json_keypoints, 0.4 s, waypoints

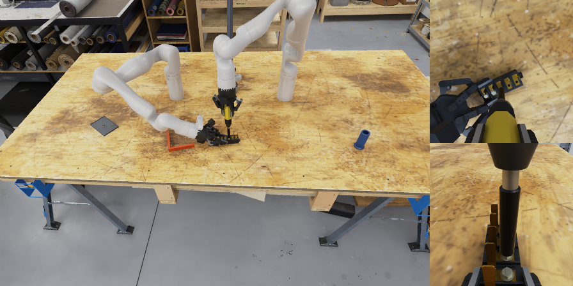R 447 -20 24, -15 86 -48, 99 17 0, 36. L 448 11 204, 0 2 -100, 26 97 2, 31. Camera 1360 70 965, -68 -10 -73, -8 99 -5
{"right": {"points": [465.1, -123.6, 82.0, 419.9, -24.7, 24.2, 474.8, -15.1, 24.5]}, "left": {"points": [447.9, 9.3, 324.0, 454.2, 35.7, 204.4, 441.2, -13.2, 203.6]}}

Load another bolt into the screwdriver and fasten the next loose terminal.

{"right": {"points": [464.3, -123.5, 79.6, 436.3, -21.8, 21.5, 456.0, -18.3, 21.5]}, "left": {"points": [448.4, 9.1, 327.0, 453.4, 30.9, 207.3, 442.9, -8.7, 206.7]}}
